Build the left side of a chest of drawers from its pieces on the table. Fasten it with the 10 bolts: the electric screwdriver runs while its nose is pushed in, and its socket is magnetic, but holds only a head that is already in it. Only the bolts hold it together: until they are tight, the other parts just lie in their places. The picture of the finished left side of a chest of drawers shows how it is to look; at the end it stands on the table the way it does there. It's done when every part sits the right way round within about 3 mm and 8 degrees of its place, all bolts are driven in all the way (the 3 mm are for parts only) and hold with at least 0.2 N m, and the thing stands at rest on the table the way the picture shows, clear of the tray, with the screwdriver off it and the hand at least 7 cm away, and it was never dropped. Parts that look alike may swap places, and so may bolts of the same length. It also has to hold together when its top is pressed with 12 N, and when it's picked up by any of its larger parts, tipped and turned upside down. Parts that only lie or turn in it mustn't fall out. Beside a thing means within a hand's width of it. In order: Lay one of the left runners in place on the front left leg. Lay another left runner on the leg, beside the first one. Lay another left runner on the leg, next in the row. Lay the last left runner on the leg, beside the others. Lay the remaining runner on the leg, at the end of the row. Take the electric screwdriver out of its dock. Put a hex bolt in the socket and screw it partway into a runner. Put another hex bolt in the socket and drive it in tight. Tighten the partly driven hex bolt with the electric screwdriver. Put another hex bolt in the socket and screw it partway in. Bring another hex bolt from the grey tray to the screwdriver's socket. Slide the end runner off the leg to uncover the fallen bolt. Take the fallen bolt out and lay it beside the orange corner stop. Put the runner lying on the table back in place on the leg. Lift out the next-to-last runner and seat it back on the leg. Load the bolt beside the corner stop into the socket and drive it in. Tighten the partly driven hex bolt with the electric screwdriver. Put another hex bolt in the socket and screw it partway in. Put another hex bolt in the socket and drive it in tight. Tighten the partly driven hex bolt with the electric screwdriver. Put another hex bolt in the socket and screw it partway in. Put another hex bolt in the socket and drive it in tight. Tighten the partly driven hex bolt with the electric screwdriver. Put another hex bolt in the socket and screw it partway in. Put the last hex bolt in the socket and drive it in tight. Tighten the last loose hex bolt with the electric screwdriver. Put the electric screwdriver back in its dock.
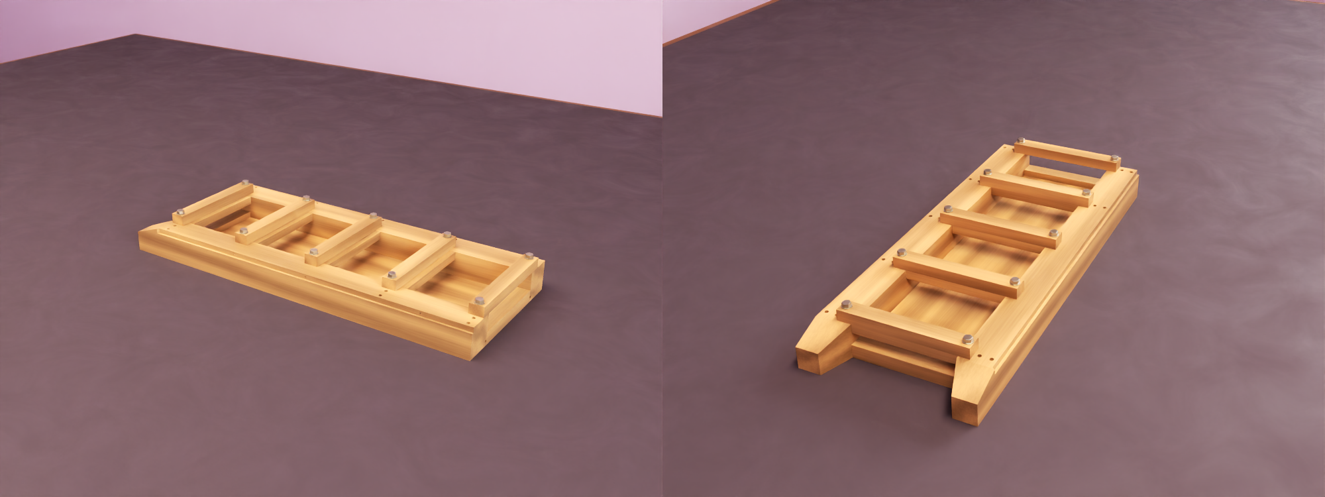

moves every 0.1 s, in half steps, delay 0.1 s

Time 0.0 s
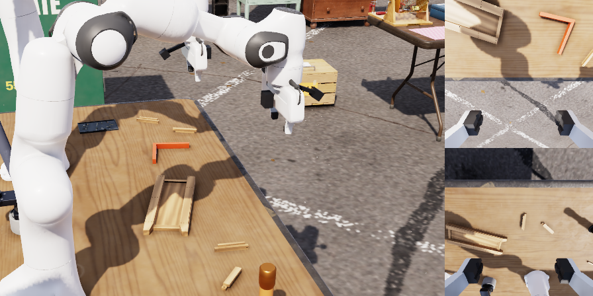C525 R538645594500600500528500404080e435573536 L479647694501600500472500596080e362566693

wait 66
L500502502500498500460
L498506510500492500460
L493516523500482500460
L486528542500470500460
L480540559500458500463
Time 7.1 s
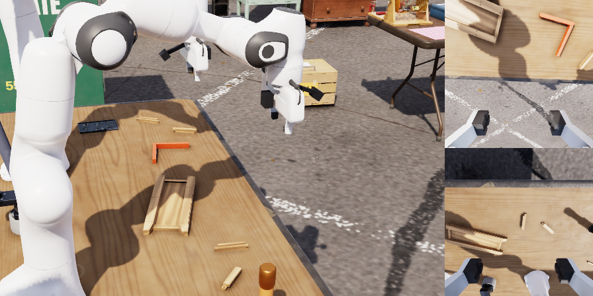C525 R538645594500600500528500404080e435573536 L478649698501600500463500593050e362566693

L476550573500448500500
L472554580500442500500
L469554586500440500500
L469554588500438500500
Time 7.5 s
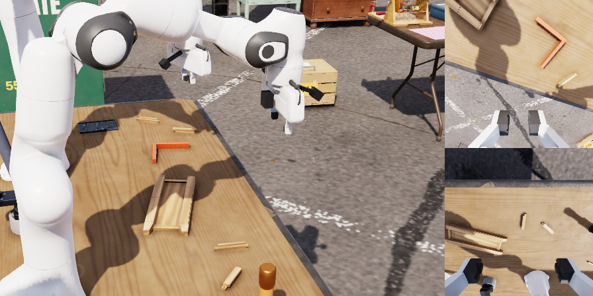C525 R538645594500600500528500404080e435573536 L472660714500600500429501571020e362566695

L469554588500438500500
L469554586502440500500
L468554583502440500500
L466556583500440500500
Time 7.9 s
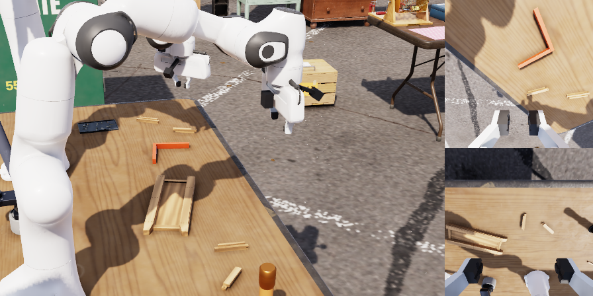C525 R538645594500600500528500404080e435573536 L466672732500600500405500531020e366567698

L464556583500440500500
L462556582502440500500
L459554584502440500500
L457552585502440500500
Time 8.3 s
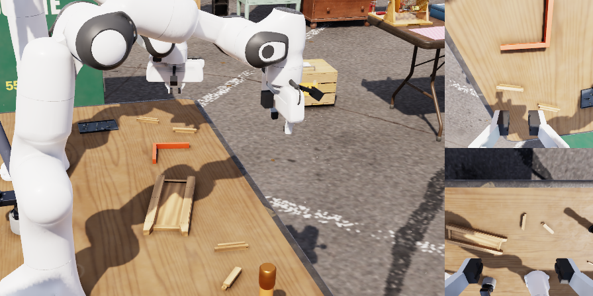C525 R538645594500600500528500404080e435573536 L458684750500600500401500485020e372569704

L456554581500440500500
L455554577500440498500
L453552576502440500500
L451552574502440500500
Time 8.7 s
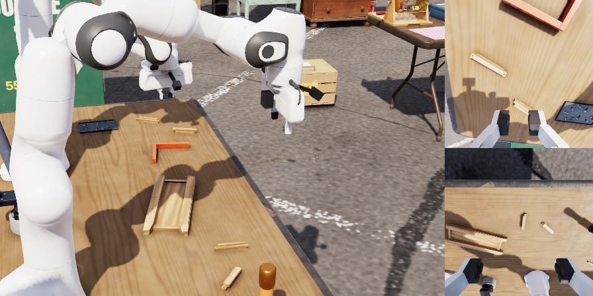C525 R538645594500600500528500404080e435573536 L448695768501600500418500442020e378571711

L449556574502440500500
L449556574502440500500
L452556570500444500500
L457554565500448500500
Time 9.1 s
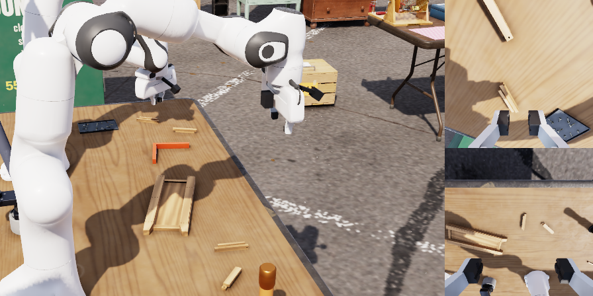C525 R538645594500600500528500404080e435573536 L437707784500600500453500412020e386577720

L466548550502460500500
L477538534502472498500
L488526518502486498500
L496518509500494500500
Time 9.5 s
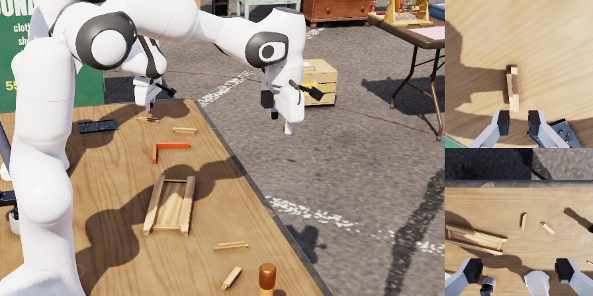C525 R538645594500600500528500404080e435573536 L430717794501600500479501402020e391582727

hold
L500502500
hold
hold
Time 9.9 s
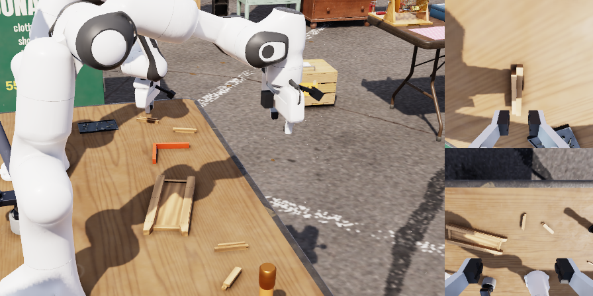C525 R538645594500600500528500404080e435573536 L430719795501600500480500402020e391583727

L500500500
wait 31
L500500500500500500507
L493500503499500494500
L485502505497500485500
L472502509493500472500
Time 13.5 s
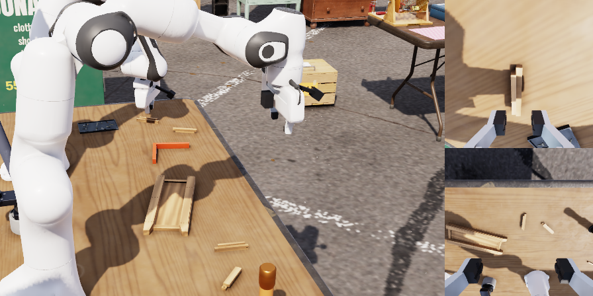C525 R538645594500600500528500404080e435573536 L429719795504600500480501402027e389582729

L462502507491502464500
L457504510490502457500
L463510511490500457500
L474518509492500466500
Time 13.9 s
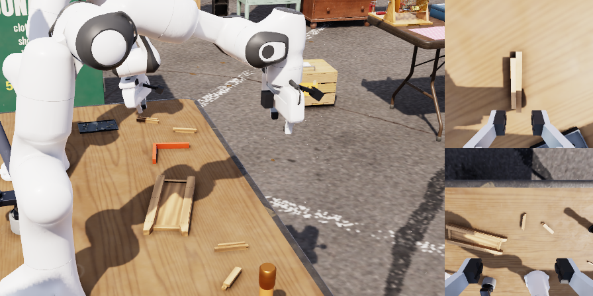C525 R538645594500600500528500404080e435573536 L421720797530595494478500402027e377582737

L489522504494500477500
L502524500
R500500500 L506526499
L511524498
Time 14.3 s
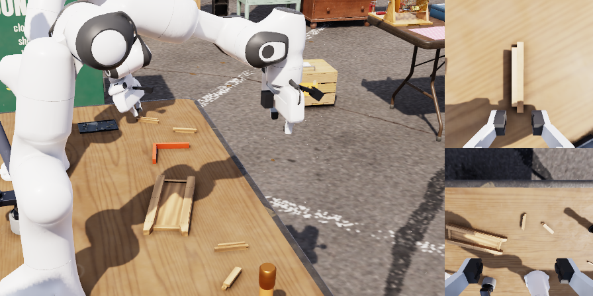C525 R538645594500600500528500404080e435573536 L420724797543590491478500402027e375586743

L508520500
L508514500
L506510499
L504508499
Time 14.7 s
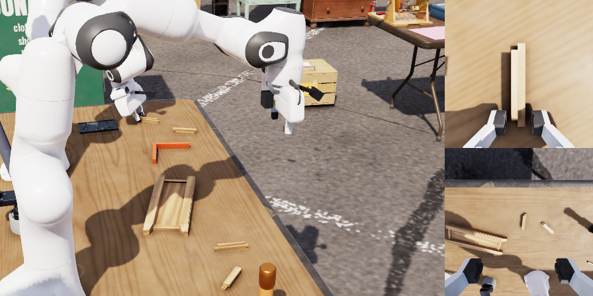C525 R538645594500600500528500404080e435573536 L421728797543590491478500402027e376588745

L504506501
hold
L500500500500500500473
hold
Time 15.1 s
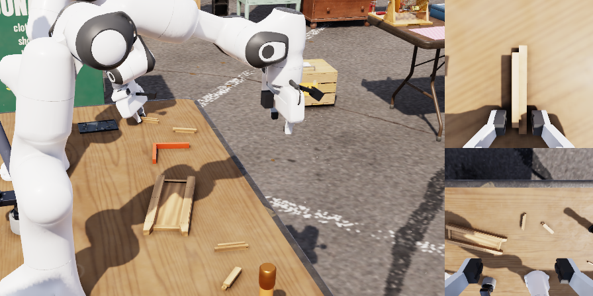C525 R538645594500600500528500404080e435573536 L422729797543590491478500402027e376589746

hold
hold
hold
L500494500
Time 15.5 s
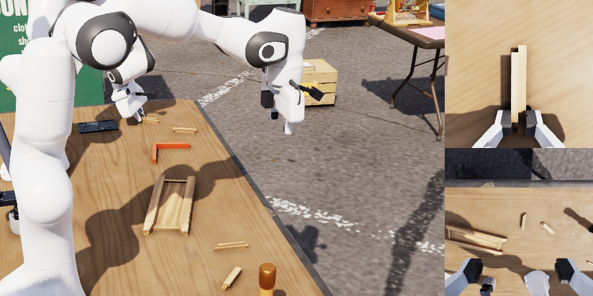C525 R538645594500600500528500404080e435573536 L422729797543590491478500402014e376589746

L500486500
L500476500
L500472500
L500480500
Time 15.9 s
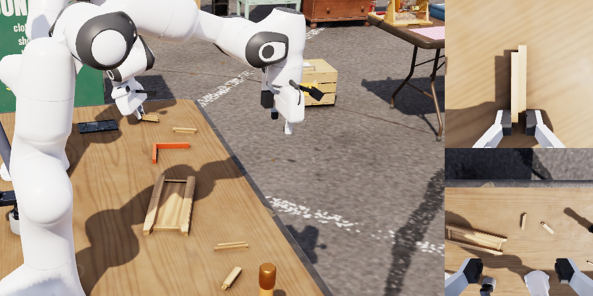C525 R538645594500600500528500404080e435573536 L422725797543590491478500402014e376586743

L500492500
hold
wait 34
L500498500
L500492498
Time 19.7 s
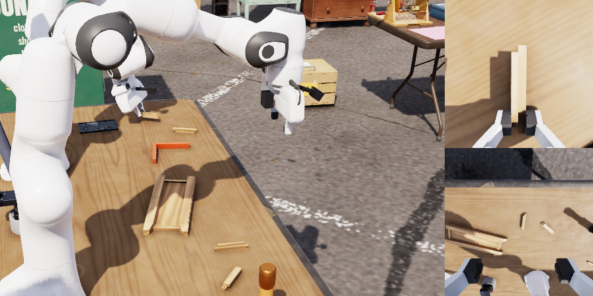C525 R538645594500600500528500404080e435573536 L422724797543590491478500402014e375585742

L505486493498500500500
L514478482496502501500
L523474464491506502500
L537470446487508502500
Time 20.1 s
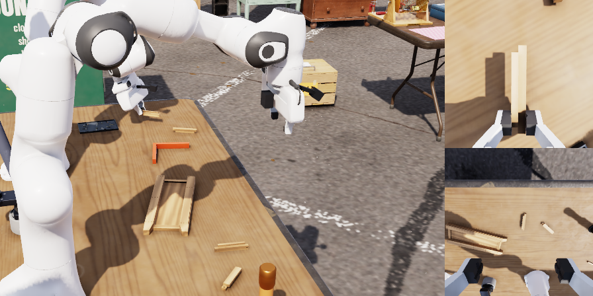C525 R538645594500600500528500404080e435573536 L425719793542590487477497403014e376582738

L547474428484508501500
L551476416482510501500
L552478408479512502500
L551476404479512502500
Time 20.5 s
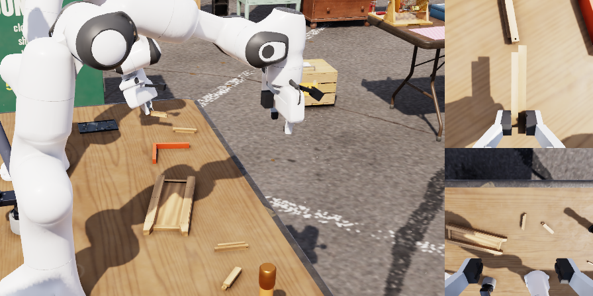C525 R538645594500600500528500404080e435573536 L435714776540588472471484406014e377578730

R497502504500500500460 L550474402478512500500
R491504513502502498460 L545474403478512500500
R481508525506506499460 L543474404476512499500
R470512541511510498460 L542472408476512499500
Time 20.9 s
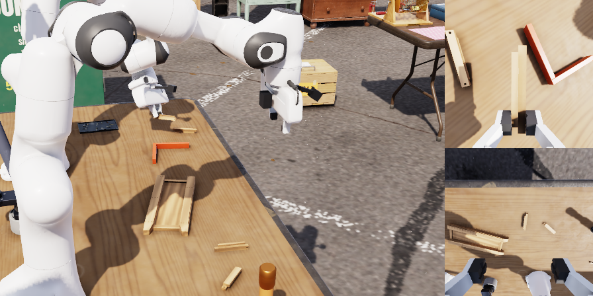C525 R536646597500600502526502403057e434573536 L445709755536582455463469413014e378575723

R458520559515512497471 L544470411476512499500
R447528573517512495500 L546468409476510499500
R442532580519514498500 L546468409476510497500
R439530584521516498500 L546468411476510497500
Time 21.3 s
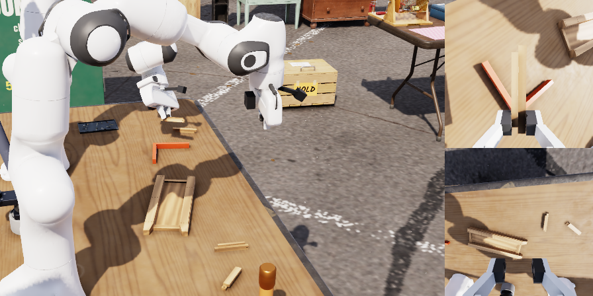C525 R526652612503599514516513402028e429571537 L455702735532573439456454423014e380574718

R441530582521516498500 L546468409476510497500e507502497
R439530582523516498500 L548470408476510497500
R439532582523516498500 L548470408476510495500
R439532584522516500500 L544472409476510495500
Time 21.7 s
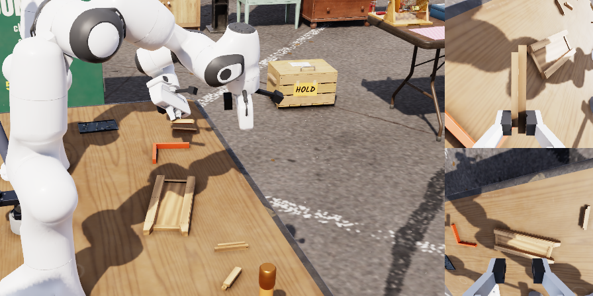C525 R513658629507595529504529404028e426571539 L465696715527561425450443435014e382574717

R437532584522514500500 L540476408476508495500
R439532582520514500500 L536476407476506495500
R439534582520514502500 L537476405476506495500
R441532582522514502500 L539478406478506496500
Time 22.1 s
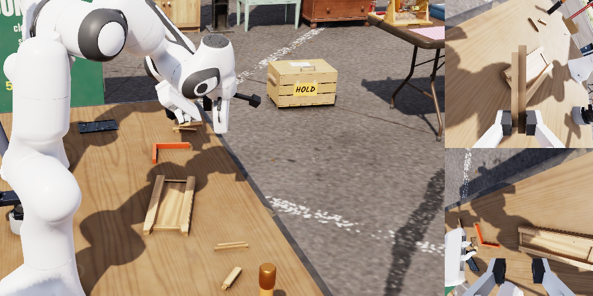C525 R500665647510590542493543410028e427573545 L473690695524547415445434449014e386576716

R446534577520512502500 L538478410480506496500
R457534567516510501500 L532480419482506497500
R471536555514508501500 L527484436484504497500
R483538546 L519490455488502498500
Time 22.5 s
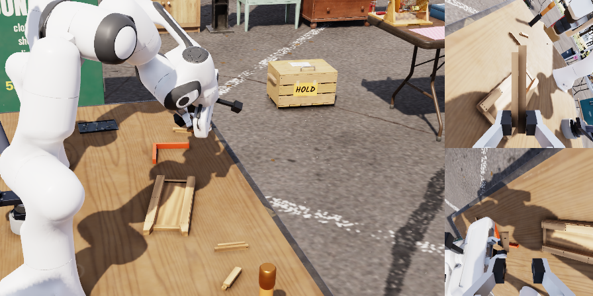C525 R490672662513584553485554417028e431577552 L480686677520535408442429460014e392578717

R495542536504502501500 L511494476
R503536527 L506498489
R502530519 L502500498498500498500
R501518515
